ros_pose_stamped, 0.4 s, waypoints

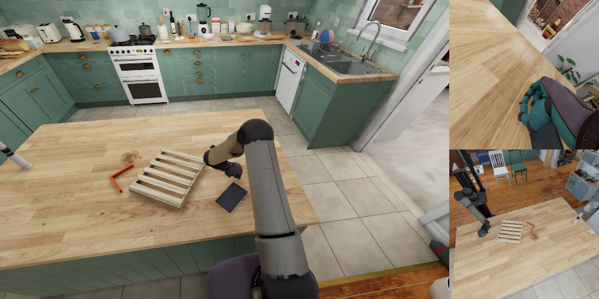R 589 16 17, 0 -3 -100, 14 -99 3, 0, tips 18 39 106, 19 52 108, 6 43 67, -10 41 60, -22 40 54. Base. Camera 24 144 809, 70 -9 -71, -13 -99 0
pose: {position: {x: 0.5894, y: 0.0156, z: 0.0174}, orientation: {x: 0.997, y: 0.071, z: -0.002, w: 0.017}}
gripper: {position: 0.0000}
thumb: {thumb_x: 0.0181, thumb_y: 0.0390, thumb_z: 0.1059}
index: {index_x: 0.0193, index_y: 0.0519, index_z: 0.1076}
middle: {middle_x: 0.0065, middle_y: 0.0434, middle_z: 0.0670}
ring: {ring_x: -0.0098, ring_y: 0.0412, ring_z: 0.0599}
little: {little_x: -0.0215, little_y: 0.0405, little_z: 0.0544}
base: {forward: 0.0000, left: 0.0000, turn_left: 0.000}

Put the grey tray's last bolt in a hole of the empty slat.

pose: {position: {x: 0.6196, y: 0.0020, z: 0.0016}, orientation: {x: 0.984, y: 0.177, z: 0.004, w: 0.019}}
thumb: {thumb_x: 0.0176, thumb_y: 0.0403, thumb_z: 0.1051}
index: {index_x: 0.0201, index_y: 0.0492, index_z: 0.1067}
middle: {middle_x: 0.0065, middle_y: 0.0435, middle_z: 0.0669}
ring: {ring_x: -0.0098, ring_y: 0.0413, ring_z: 0.0602}
little: {little_x: -0.0214, little_y: 0.0405, little_z: 0.0544}
